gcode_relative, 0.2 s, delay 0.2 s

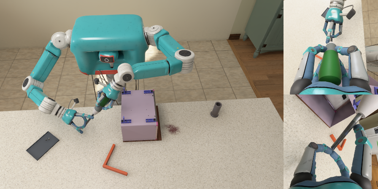R 502 -120 116, 25 82 -51, 97 -20 15, 0, tips 0 -5 110, 75 0 122, 0 6 110, -75 0 122. L 470 -25 242, 21 -60 -77, -76 -60 26, 28, tips 0 23 122, 21 0 123, 0 -18 122, -21 0 122. Base. Camera 1139 148 1088, -65 2 -76, 5 100 -1

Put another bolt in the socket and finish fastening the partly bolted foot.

T1 G91 G1 X-1.2 Y0.5 Z0.5
T2 G91 G1 X0.0 Y0.0 Z0.0 A0.0 B0.0 C0.0 S13.0
T2 M100 (index) 1.0 0.0 0.0
